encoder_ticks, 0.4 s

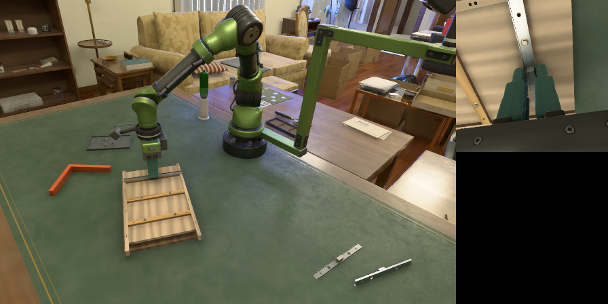R joints -39 36 -51 113 21 57 158, 386 -12 814, 0 0 -100, -43 -91 -1, 14. Camera 721 629 1331, -60 -60 -53, -73 69 5
1608,2453,1471,3332,2293,2699,3842,14

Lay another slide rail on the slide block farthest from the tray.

1532,2392,1444,3349,2226,2723,3852,14
